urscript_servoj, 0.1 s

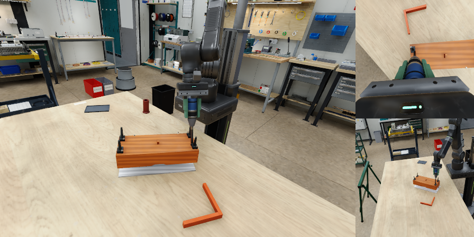R joints -36 22 117 16 27 -34, 371 182 241, 14 25 -96, 83 -55 -3, 36. Torso joints 533. Base. Camera 856 570 552, -64 -61 -48, -71 70 7
servoj([-0.6260, 0.3857, 2.0351, 0.2762, 0.4774, -0.5905])
rq_move(171)
set_torso([0.533])
set_base([0.000, 0.000, 0.0000])

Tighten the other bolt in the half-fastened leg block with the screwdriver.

servoj([-0.5646, 0.3609, 2.0880, 0.4908, 0.3835, -0.8438])
rq_move(194)
set_base([0.000, 0.000, 0.0003])
